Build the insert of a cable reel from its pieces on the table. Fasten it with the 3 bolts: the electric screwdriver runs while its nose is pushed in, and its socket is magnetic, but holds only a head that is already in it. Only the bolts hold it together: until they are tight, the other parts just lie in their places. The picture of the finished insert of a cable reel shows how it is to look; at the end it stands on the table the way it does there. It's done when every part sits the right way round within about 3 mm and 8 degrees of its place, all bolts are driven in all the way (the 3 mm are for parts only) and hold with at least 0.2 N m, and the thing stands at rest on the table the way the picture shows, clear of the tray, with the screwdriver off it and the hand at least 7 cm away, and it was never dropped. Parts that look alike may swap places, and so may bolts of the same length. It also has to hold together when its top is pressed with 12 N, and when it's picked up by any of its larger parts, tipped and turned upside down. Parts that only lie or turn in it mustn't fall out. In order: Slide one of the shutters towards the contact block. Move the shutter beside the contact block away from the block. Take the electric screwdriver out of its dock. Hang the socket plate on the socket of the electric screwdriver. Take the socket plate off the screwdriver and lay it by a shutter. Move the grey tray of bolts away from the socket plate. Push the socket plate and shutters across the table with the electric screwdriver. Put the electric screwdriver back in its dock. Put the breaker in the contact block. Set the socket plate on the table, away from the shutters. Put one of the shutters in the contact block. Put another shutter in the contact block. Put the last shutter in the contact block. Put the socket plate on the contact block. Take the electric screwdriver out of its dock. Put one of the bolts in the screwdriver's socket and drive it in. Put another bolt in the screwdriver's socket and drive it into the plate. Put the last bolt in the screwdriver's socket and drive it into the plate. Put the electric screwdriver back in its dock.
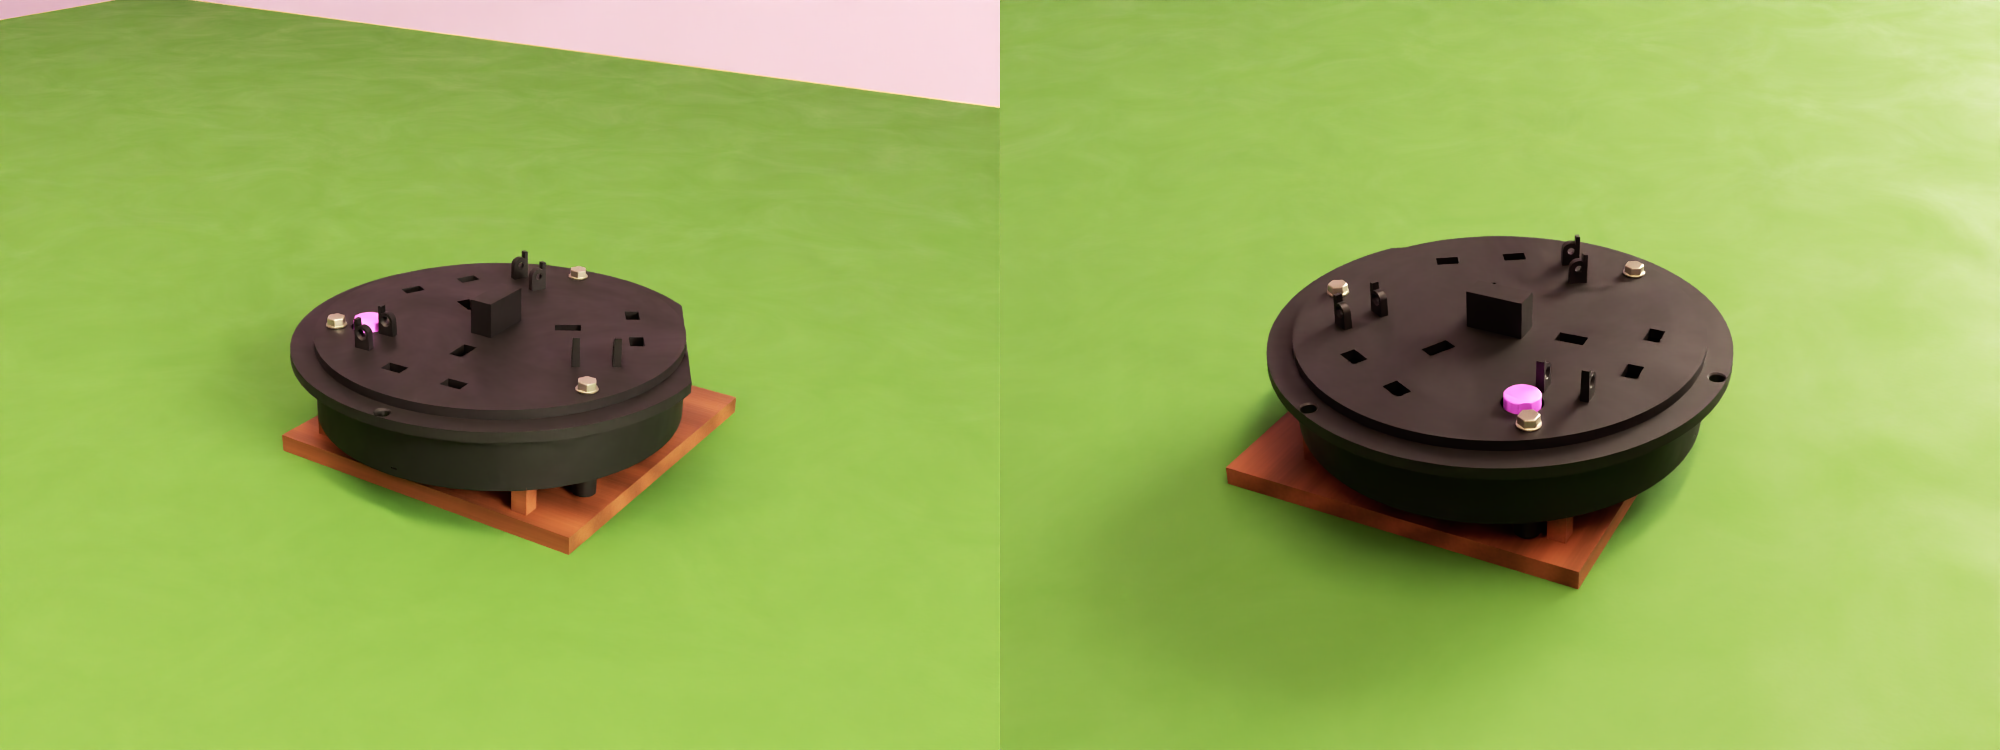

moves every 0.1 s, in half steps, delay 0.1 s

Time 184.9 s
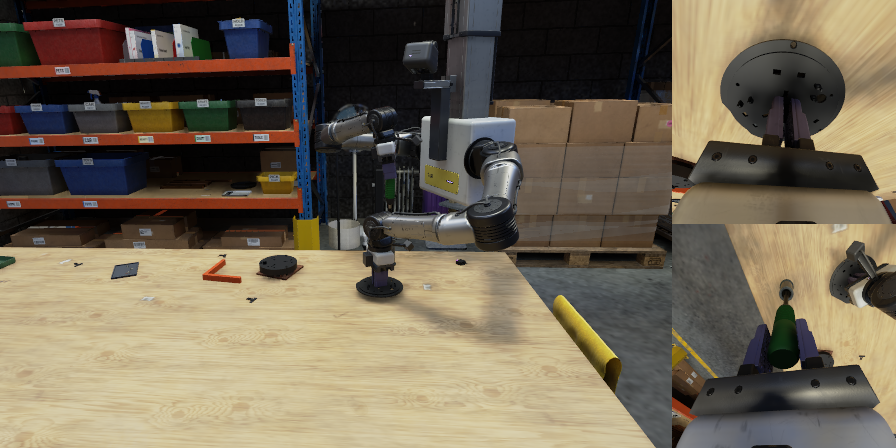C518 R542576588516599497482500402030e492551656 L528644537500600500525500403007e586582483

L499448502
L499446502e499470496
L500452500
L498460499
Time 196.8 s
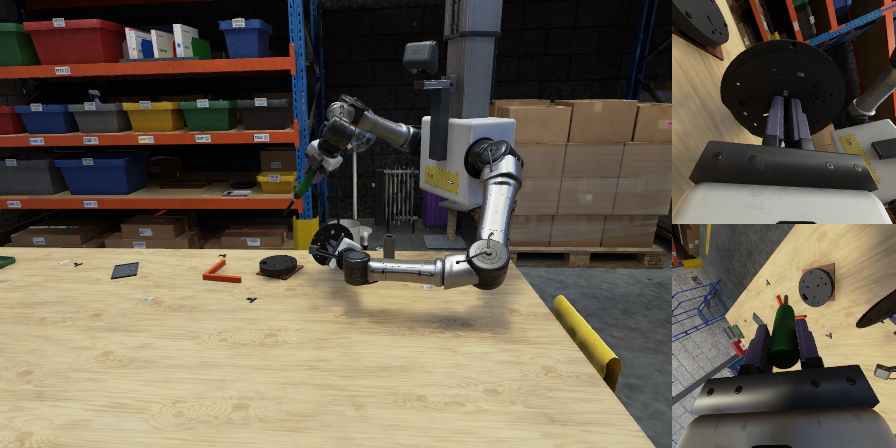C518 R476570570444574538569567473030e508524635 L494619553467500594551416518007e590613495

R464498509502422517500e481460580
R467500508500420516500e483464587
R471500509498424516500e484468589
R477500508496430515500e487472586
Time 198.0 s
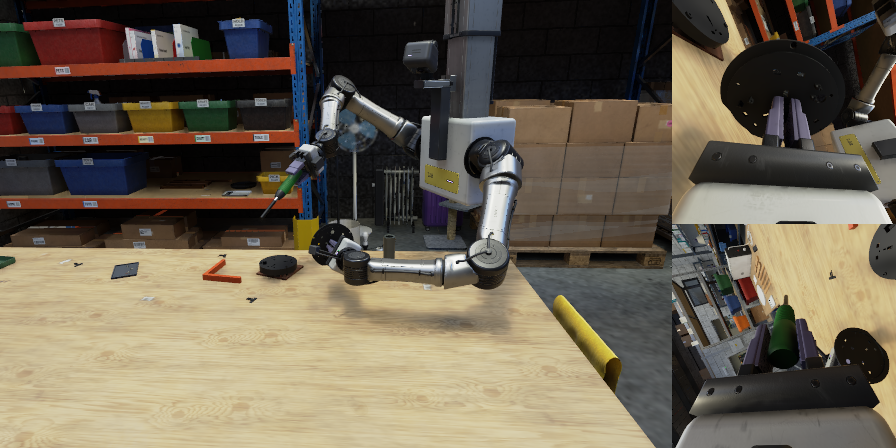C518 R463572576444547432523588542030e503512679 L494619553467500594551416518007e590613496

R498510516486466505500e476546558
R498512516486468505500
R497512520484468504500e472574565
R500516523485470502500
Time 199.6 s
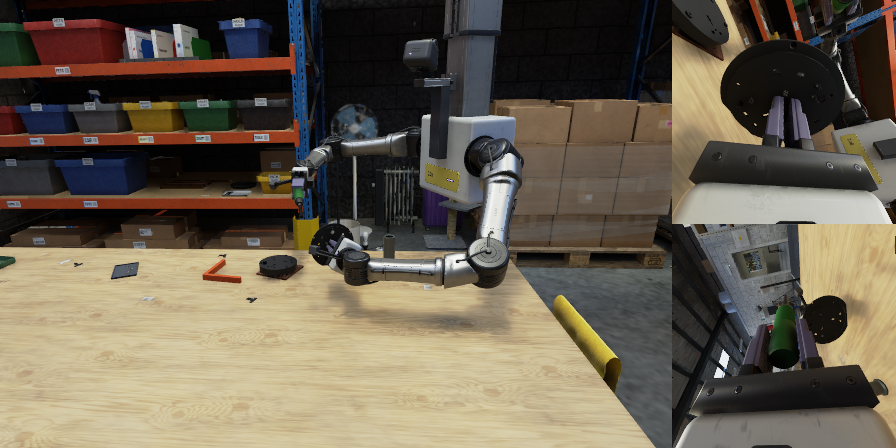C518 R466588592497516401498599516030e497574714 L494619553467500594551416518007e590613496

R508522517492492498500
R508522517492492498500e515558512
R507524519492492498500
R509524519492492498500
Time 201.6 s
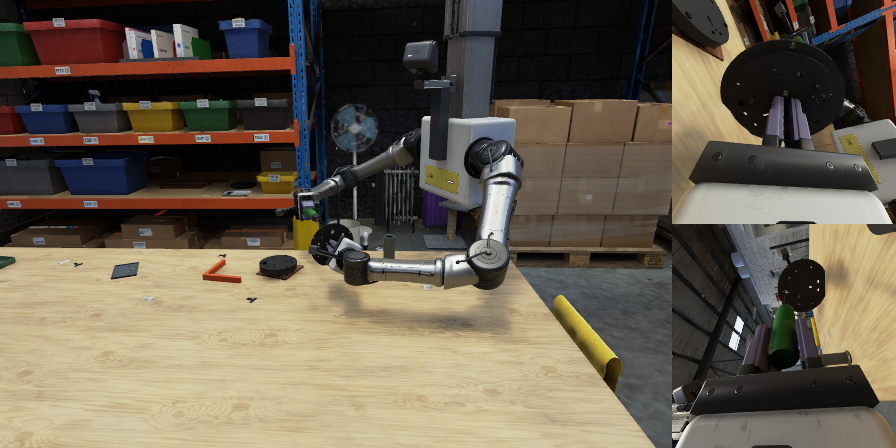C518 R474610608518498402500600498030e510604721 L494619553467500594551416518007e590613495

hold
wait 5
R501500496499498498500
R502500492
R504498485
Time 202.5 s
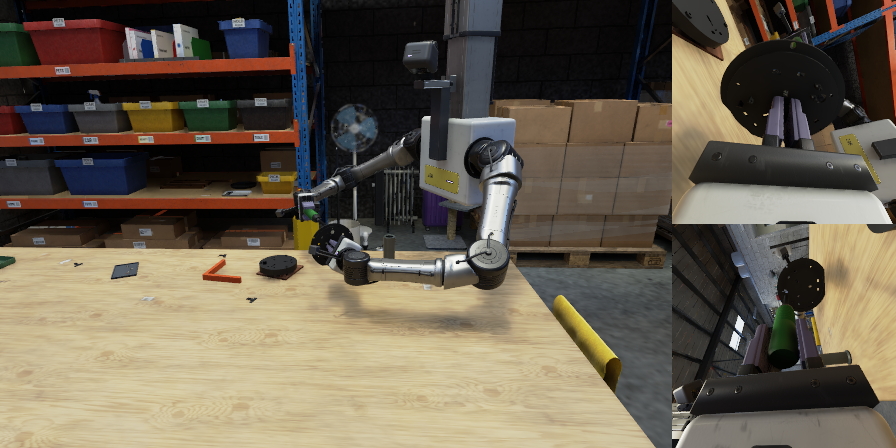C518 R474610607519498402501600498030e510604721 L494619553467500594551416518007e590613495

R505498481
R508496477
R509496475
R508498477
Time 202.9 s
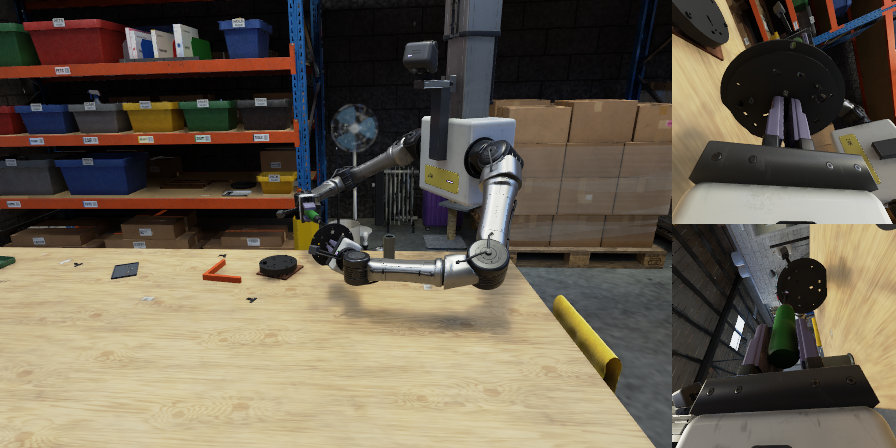C518 R476609602519498402501600498030e509605718 L494619553467500594551416518007e590613495

R505500483
R503500488
R502500492
hold
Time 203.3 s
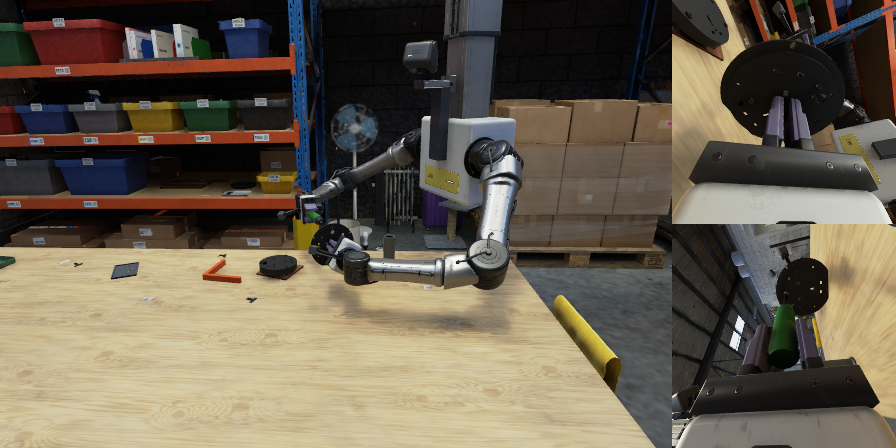C518 R477610600519498402501600498030e508606716 L494619553467500594551416518007e590613495

hold
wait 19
R501498498
R501498496
R502498492
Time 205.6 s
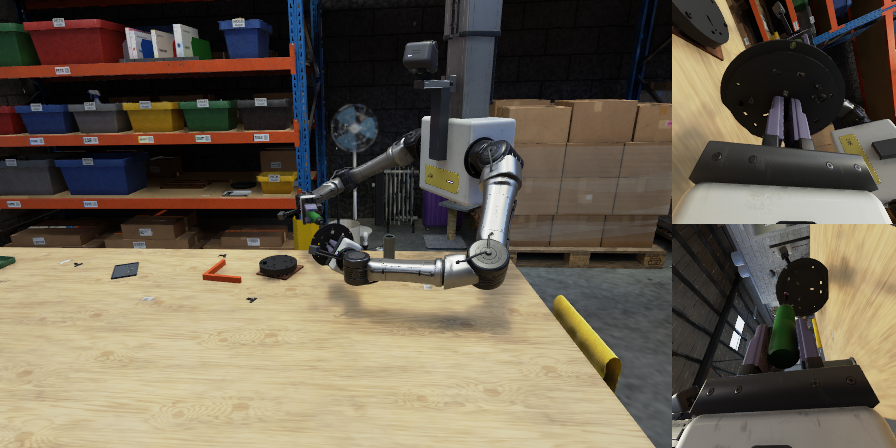C518 R477610599519498402501600498030e508606716 L494619553467500594551416518007e590613495

R503498488
R504496486
R504496486
R504498486
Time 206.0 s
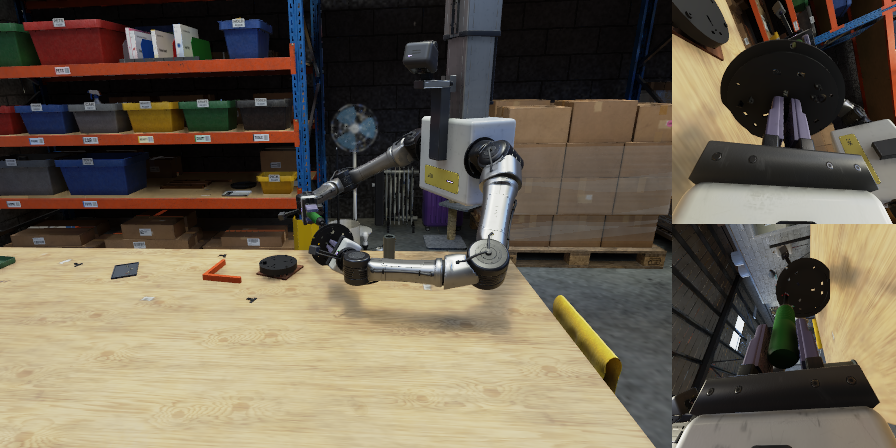C518 R478609597519498402501600498030e508606714 L494619553467500594551416518007e590613495

R503500488
R502500492
hold
hold
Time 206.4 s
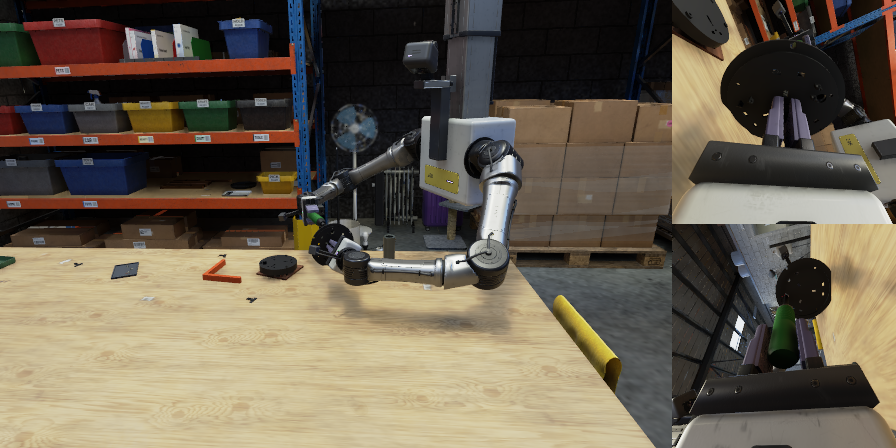C518 R478610595519498402501600498030e507606713 L494619553467500594551416518007e590613495

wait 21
R499498498
R499500496
R501500496
R501500496
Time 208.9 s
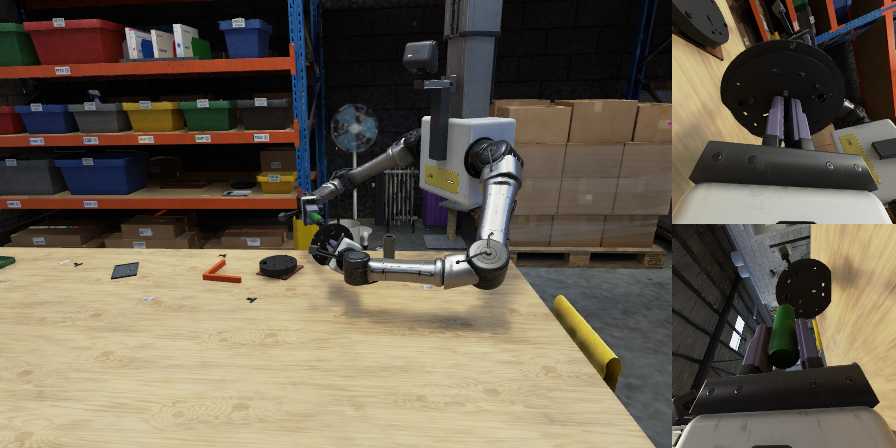C518 R478610594519498402501600498030e507606712 L494619553467500594551416518007e590613495

R501498496
R501498496
R501498496
hold
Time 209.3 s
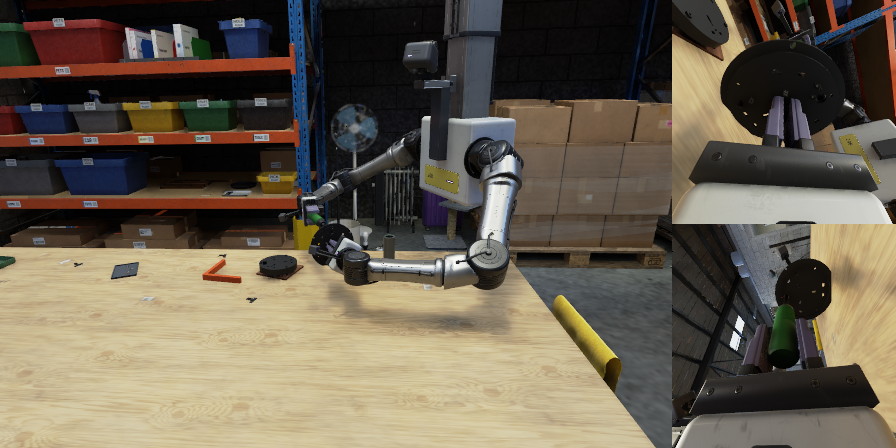C518 R479610594519498402501600498030e507606712 L494619553467500594551416518007e590613495

hold
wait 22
R501498498
R502498494
R502498492
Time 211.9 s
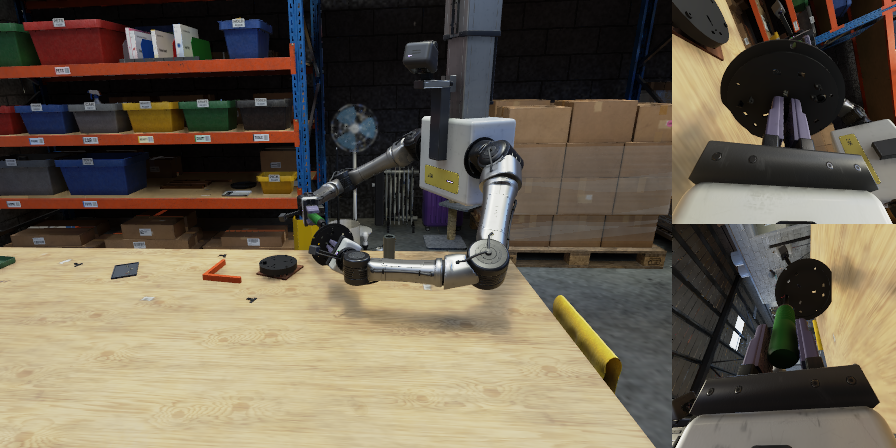C518 R479610593519498402501600498030e507606712 L494619553467500594551416518007e590613495

R502498492
R502498492
R502498492
R502498492
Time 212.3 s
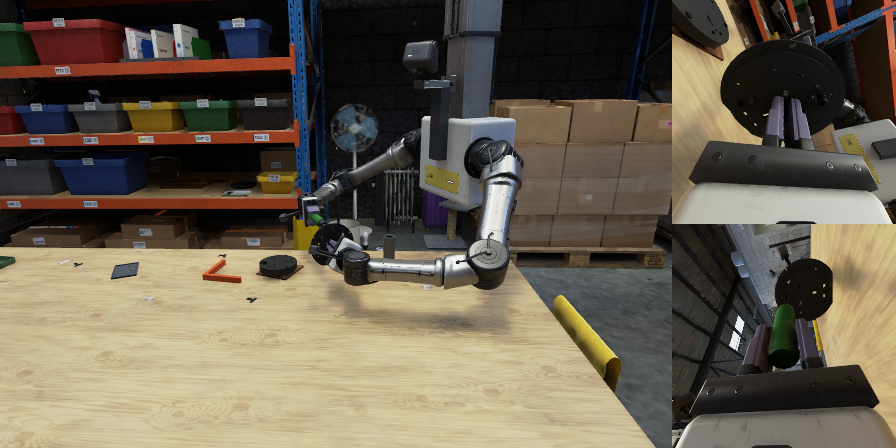C518 R479610592519498402501600498030e506607710 L494619553467500594551416518007e590613495

hold
R501498498
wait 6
L500500500500500500517
hold
hold
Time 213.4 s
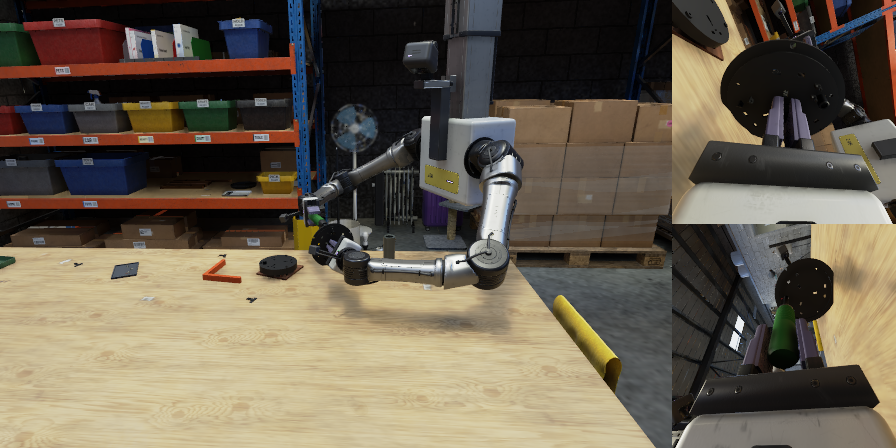C518 R480610591519498402501600498030e506607710 L494619553467500594551416518007e590613495

hold
hold
hold
hold
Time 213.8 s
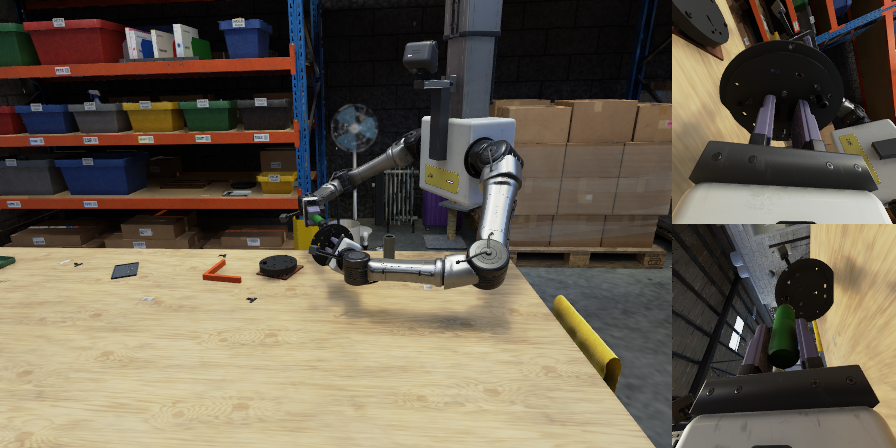C518 R480610591519499402501600499030e506606710 L494619553467500594551416518024e590613495

L499500496
L501500490
L504500485
L508500477
L512500464
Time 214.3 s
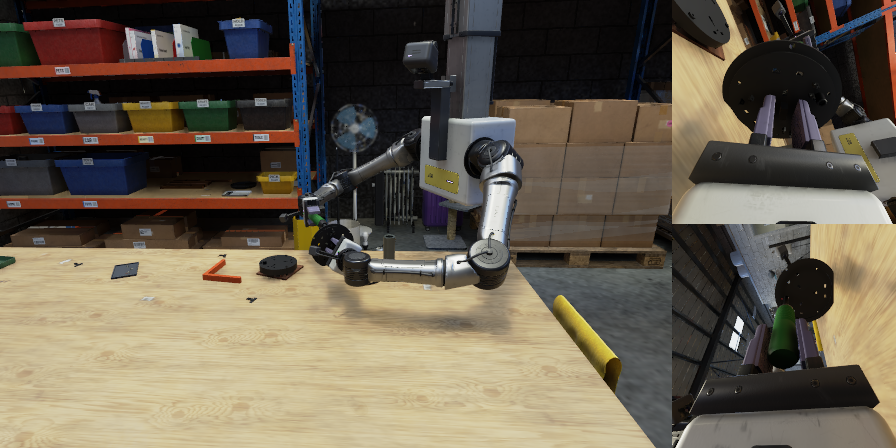C518 R480610591519499402501600499030e506606710 L495619551467500594551416518024e591613495

L515500452
L518498447
L517498451
L512500462
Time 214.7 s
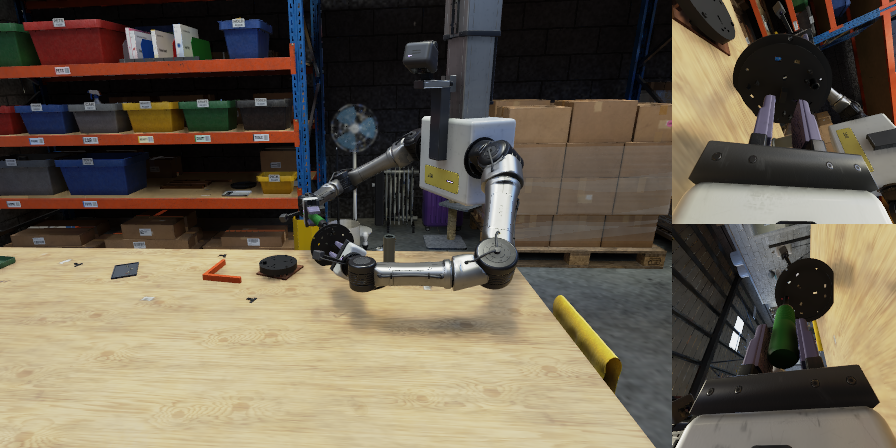C518 R480610591519499402501600499030e506606710 L498619540466500594551416519024e595611492

L509500475
hold
hold
L498500499
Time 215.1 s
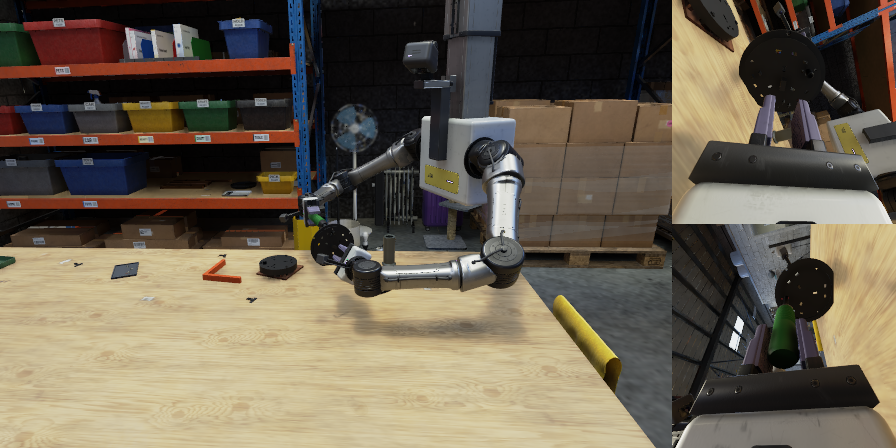C518 R480610591519499402501600499030e506606710 L500619536467500594551416518024e596610491

hold
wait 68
R498496499 L500498500
R488494505498504499500 L500492500
R478492513498510499500 L500484500498500501500
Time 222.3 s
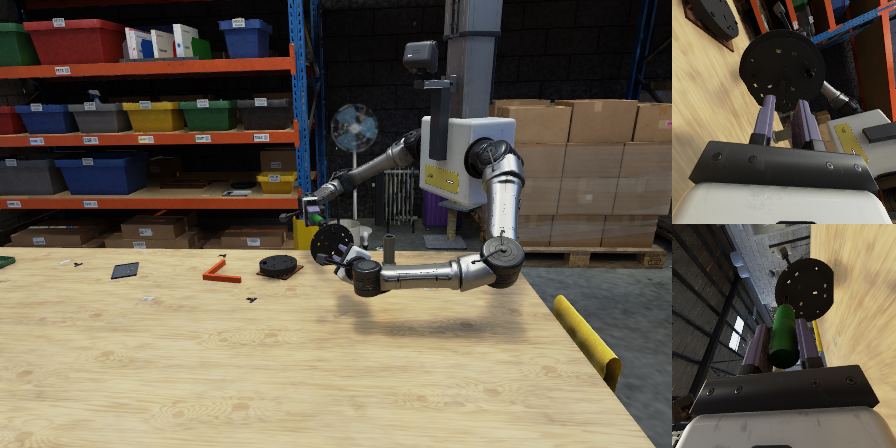C518 R479609591518498402501600499030e506606710 L500619536467500594551416518024e596610491

R460490525498518499500 L499476502491504502500
R448486534498524499500 L501472502483508502500
R430482543498530499500 L502470501472514505500
R422480552498532499500 L502474499461520506500
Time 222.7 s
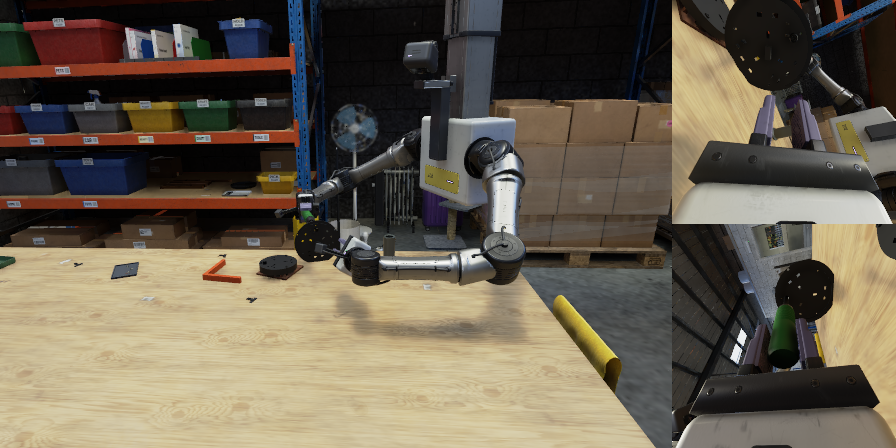C518 R468607598501498400501600498030e508605716 L500613536472511595554420526024e595605488

R420478557498534499500 L504478499450524507500
R424476560498534499500 L504484499444528508500
R427476563498534499500 L505486497442528509500
R430476568498534499500 L503486495442528509500
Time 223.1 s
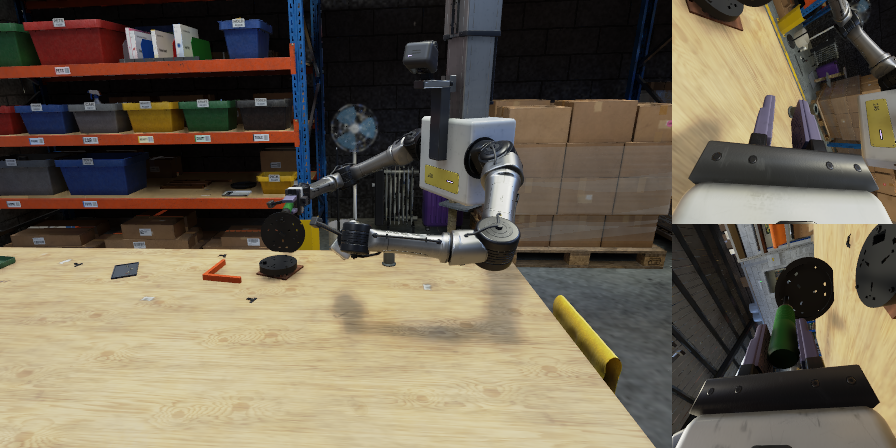C518 R452602611476498403501600498030e510601723 L501609536488546588565437542024e588593485

R432480569498532499500 L504486493440530509500e464438496
R433482571498532499500 L502484492440530509500
R438480577498532501500 L502482492442528509500
R445482581498532501500 L503484490442528509500
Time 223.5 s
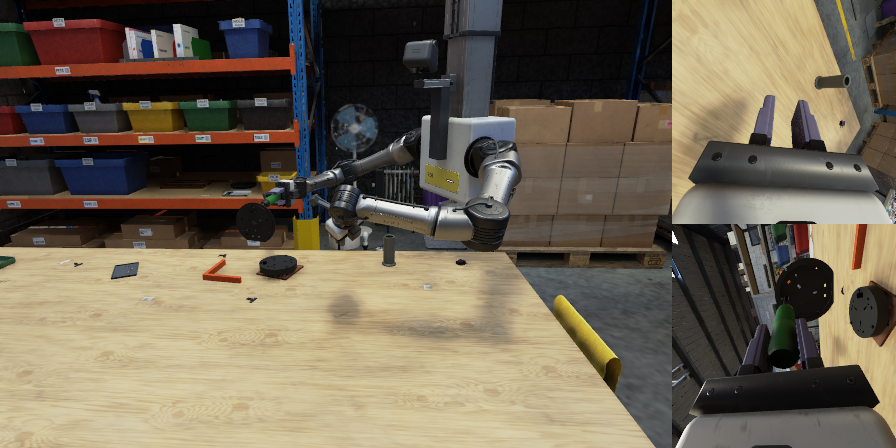C518 R438598627453498412500600498030e513598730 L502606534499579561579463549024e580581485

R449482584499532502500 L503482490442528509500
R451484582500532500500 L501480490442528509500
R452480585498532499500 L497480489444526508500
R456480588498530501500 L496482491450524507500
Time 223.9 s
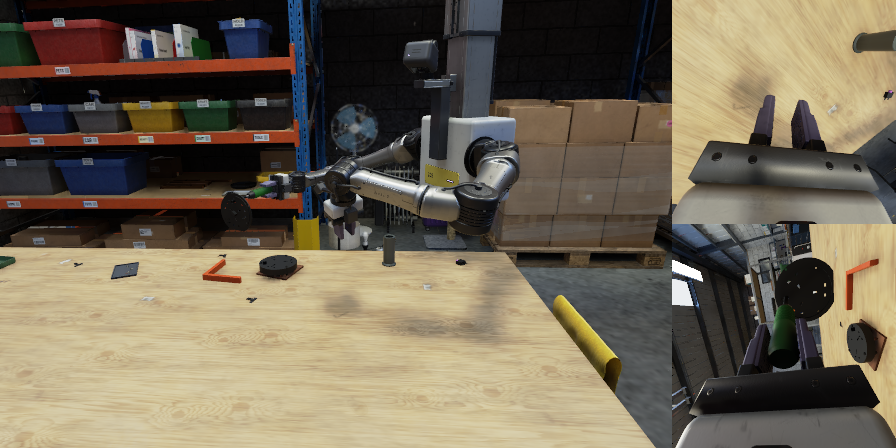C518 R427595645433499425500600498030e516594736 L502602532502597523590488542024e574572487

R459482591498530501500 L500486494461520506500
R462482589499530502500 L501490496472514503500
R465480590499530502500 L501494498483506502500
R469478591499530502500 L498498499494502500500
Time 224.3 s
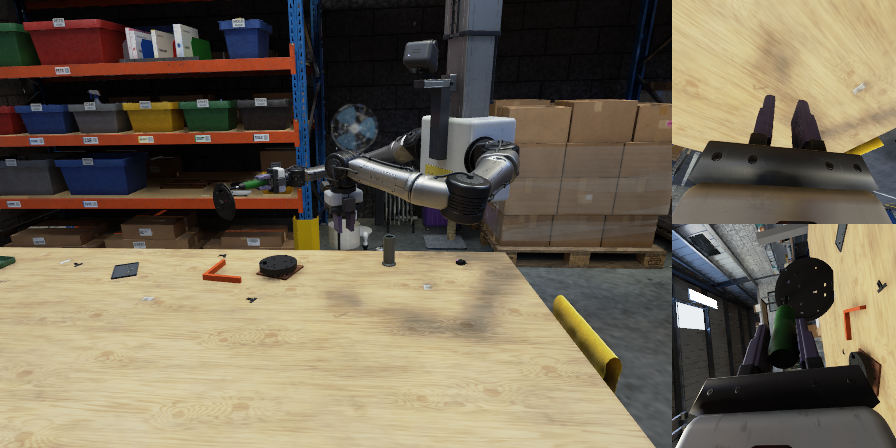C518 R419592664419499442499600498030e520590742 L502600531500600501594500534024e571568489

R475480593498530499500 L500498500
R481480594498530499500e521474530
R485480595499530502500 Le501494498
R487480596499530502500
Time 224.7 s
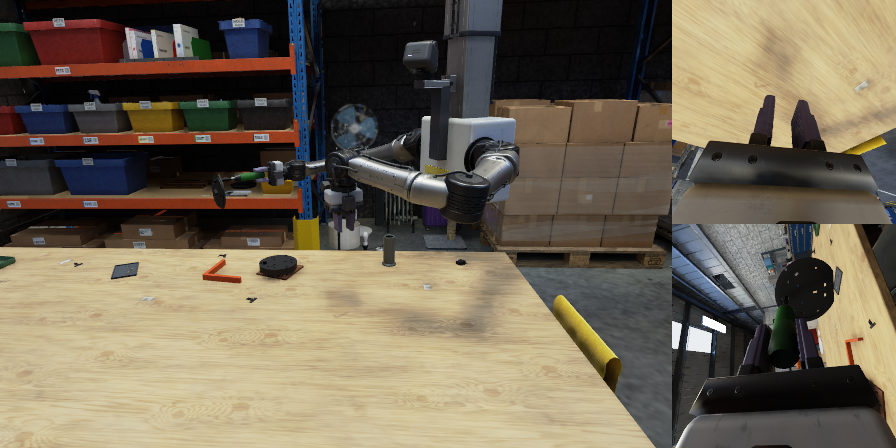C518 R415588684408499462500600498030e525585749 L502600531500600500594500534024e571567489

R489480596499530502500
R491478595499528502500e523472521
R493482595499528502500
R496480598499528502500
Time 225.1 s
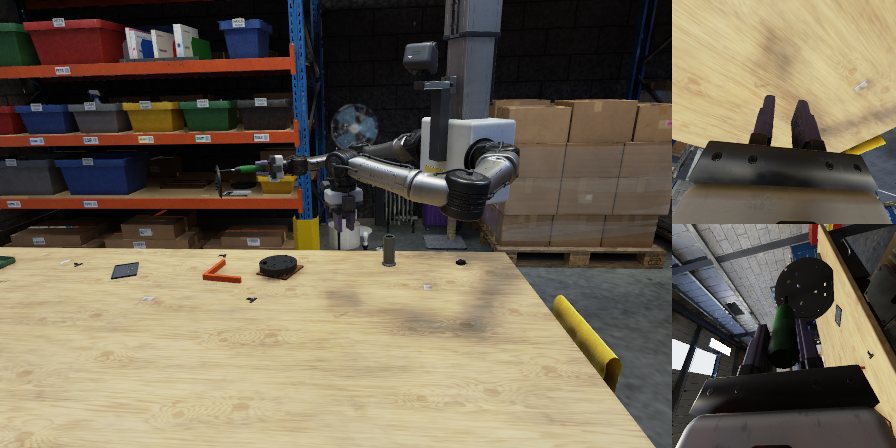C518 R413584705402499482499600499030e530580754 L502600531500600500594500534024e571566488

R500484599499530502500
R505480599499530502500 L500500500
R510480596499528502500
R514478595499528502500
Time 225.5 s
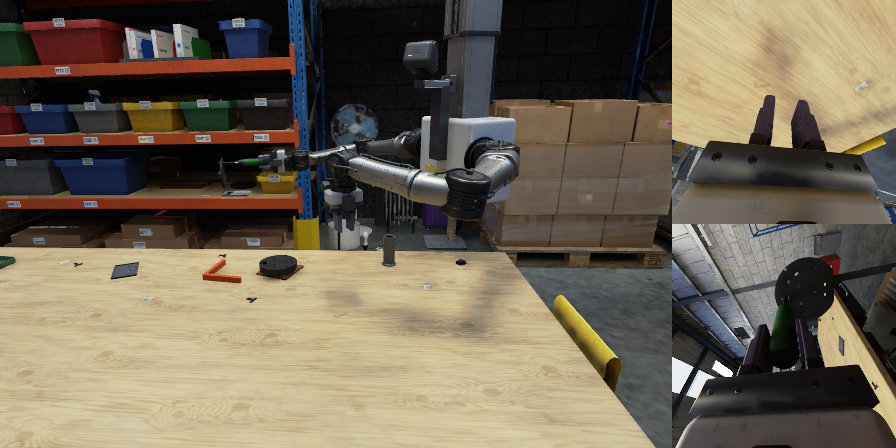C518 R415581726400499504499600499030e535574758 L502600531500600500594500534024e571566488

R518480596499528502500
R522482595499528502500
R524482596500528500500
R524482596502528501500
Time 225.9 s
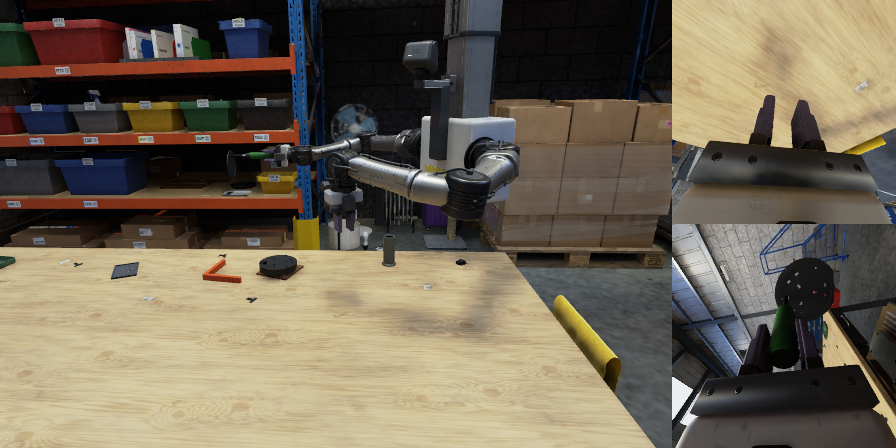C518 R419577746403500525499600498030e541567762 L502600531500600500594500534024e571566488

R528484595501528502500
R533486592499528502500
R538484589499528502500
R541482588501528502500
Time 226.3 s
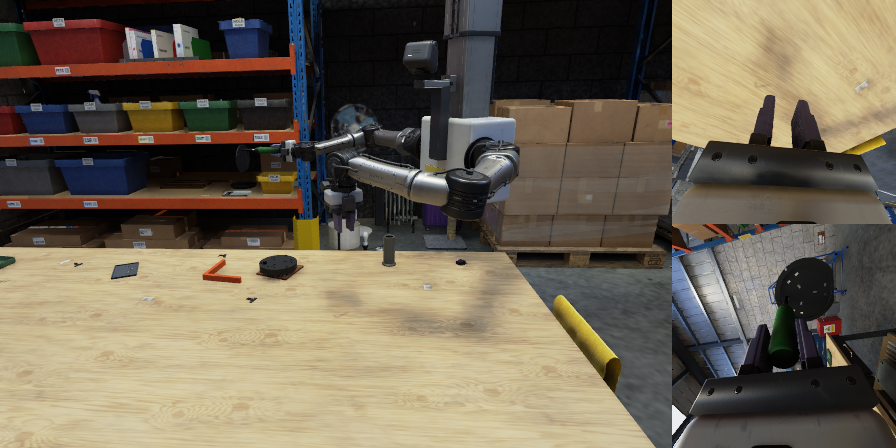C518 R427574766410500544499600499030e546560765 L502600531500600500594500534024e571566488

R541482586502530501500
R544482584502530501500
R549484579501528502500
R550484576501526502500e527474507
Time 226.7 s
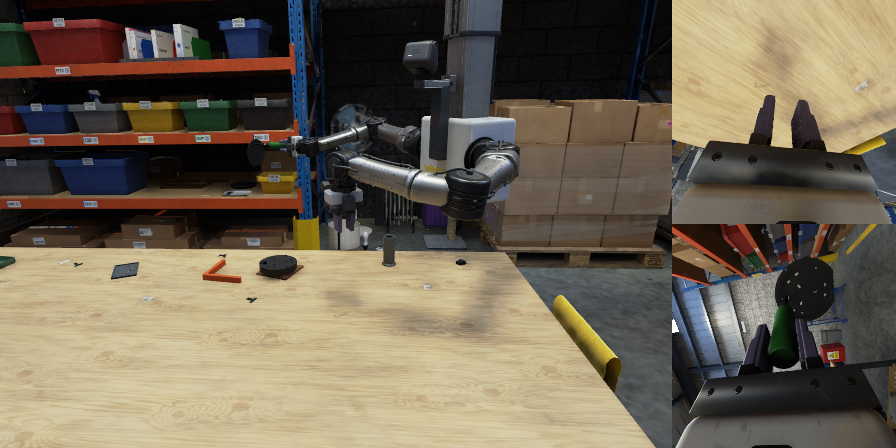C518 R437571784422499562499600500030e551552766 L502600531500600500594500534024e571566488

R544486566500522500500 Le499506502
R535488553499518502500e516484502
R524490535501512502500 Le498504499
R514496518502506501500e506502502
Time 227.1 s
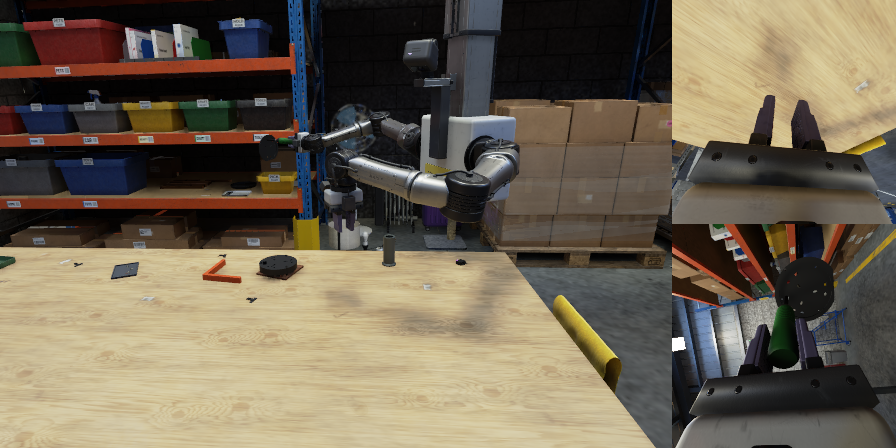C518 R444569795431500572499600499030e555550767 L502601531500600500594500534024e571568489

Le500492500
R499494502501502502500
hold
R500496500503500503500
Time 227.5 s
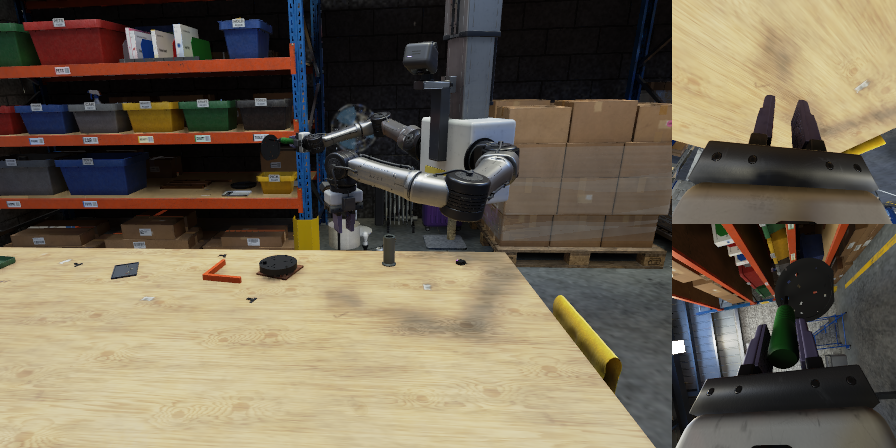C518 R445568796432500574499600500030e556549767 L502600531500600500594500534024e571567488

R500498500
hold
hold
R500496500501500502500 B500501502
R500498500 B503506509
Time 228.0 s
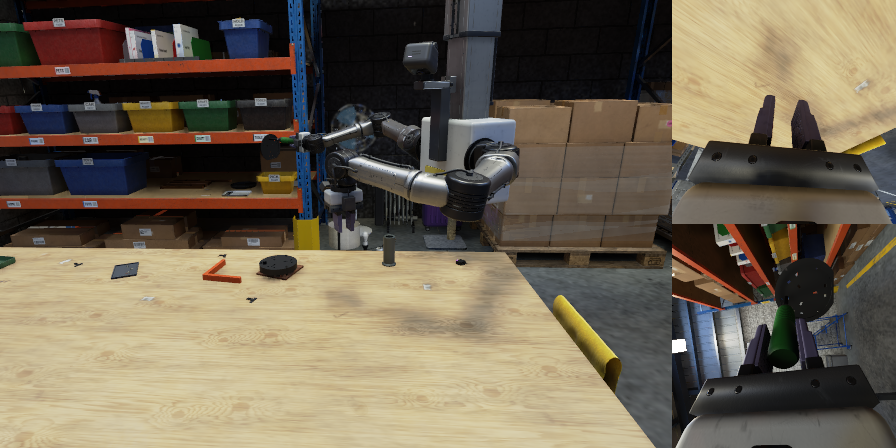C518 R445568796432499573499600500030e556549767 L502600531500600500594500534024e571567488

B507513522
B510522537
B514529550
B520535560
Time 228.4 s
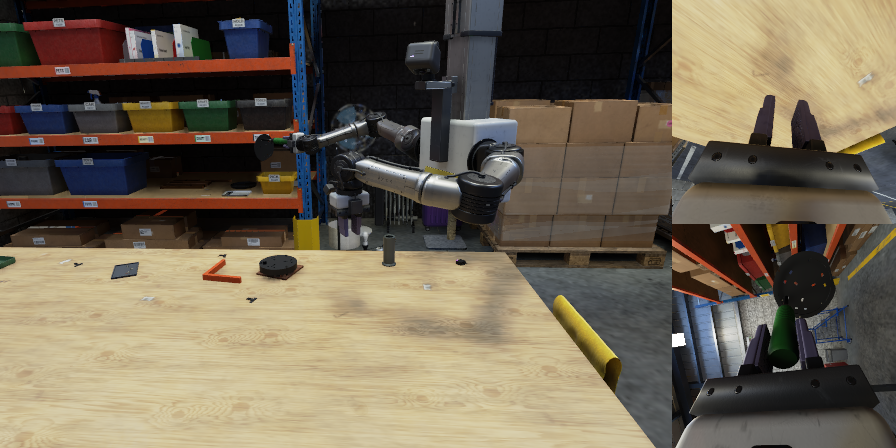C518 R432568776426498568498600501030e541549752 L509600516500600500591500541024e584567476

B524539567
B528542573
B531541575
B532539575
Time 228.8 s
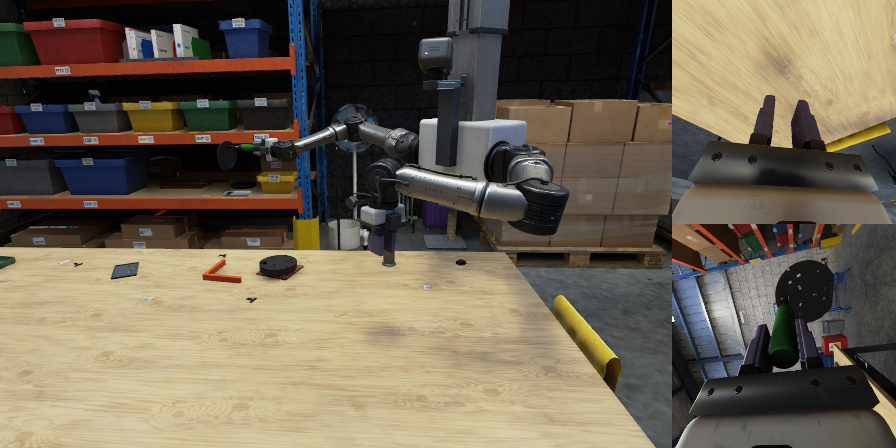C518 R402568716414498552498600500030e512549713 L530600477500600500581500559024e612567453

B532535571
B532530565
B529524556
R497496503501500502500 B523518545
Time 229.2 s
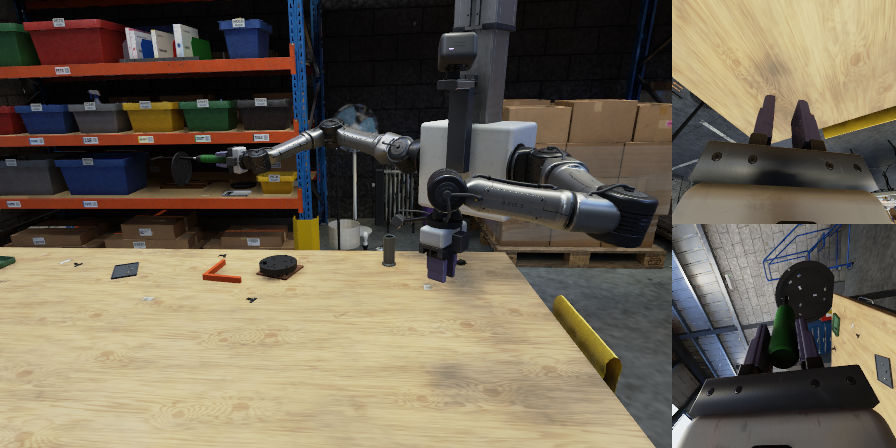C518 R380569651406499533498600500030e489549674 L555600443500600500567500574024e638567437

B517512532
B509506518
hold
hold
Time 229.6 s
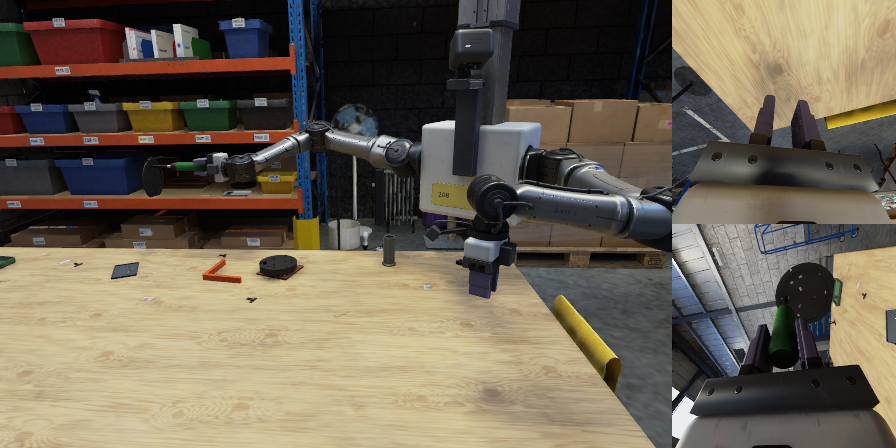C518 R374569624403498525498600500030e483549660 L566600432500600500561500579024e646567434

hold
hold
hold
R501498498
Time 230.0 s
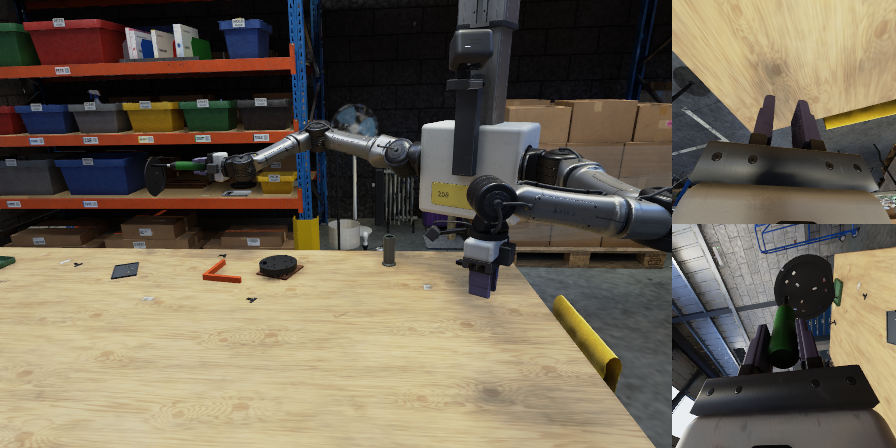C518 R374568626403498525498600500030e483549661 L565600433500600500561500579024e646567434

hold
hold
hold
hold
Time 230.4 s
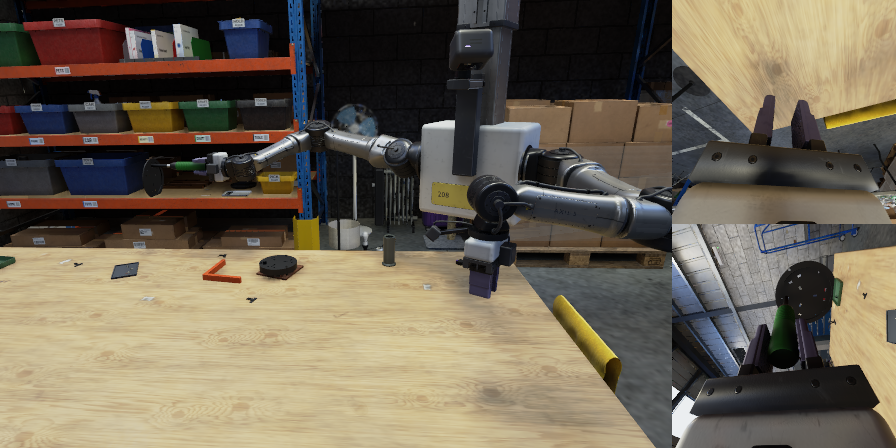C518 R374568626403498525498600500030e483549661 L565600433500600500561500579024e646567434

hold
R500500500 L500502500
R500510500e500510500 L500510500
R498522499e500524500 L500524500
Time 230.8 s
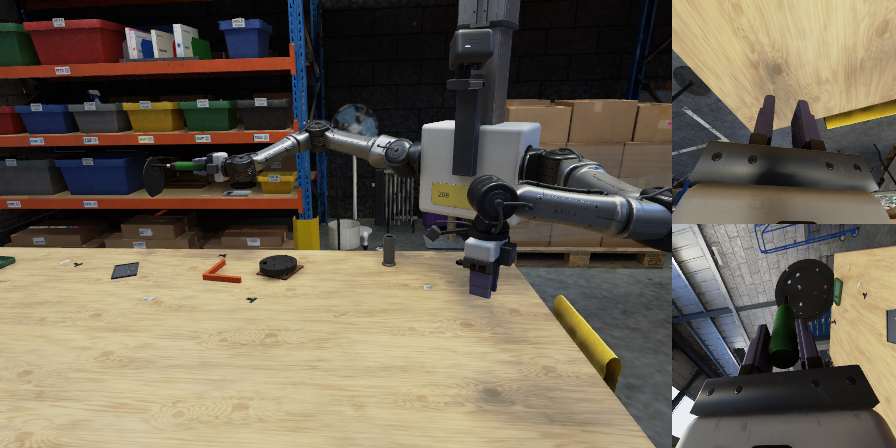C518 R374569626403498525498600500030e483549661 L565600433500600500561500579024e646567434

R498534499e500538500 L499536502e498538499
R499542502e502548501 L498546501e498548499
R499552502e502556501 L498554499e498556499
R500558500e500564500 L500562500e500562500
